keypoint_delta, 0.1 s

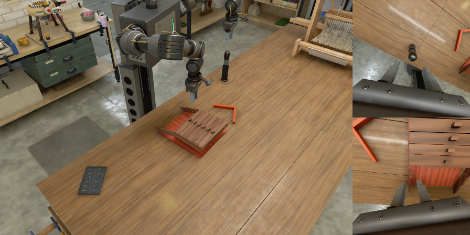R 71 873 1140, 0 100 0, -42 0 -91, 30. L 298 723 1517, 0 100 0, -48 0 -88, 60. Base. Camera 1008, -2 66 75, 100 3 0

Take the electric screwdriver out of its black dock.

R500500500 L500518498500500500500500500 B500500500
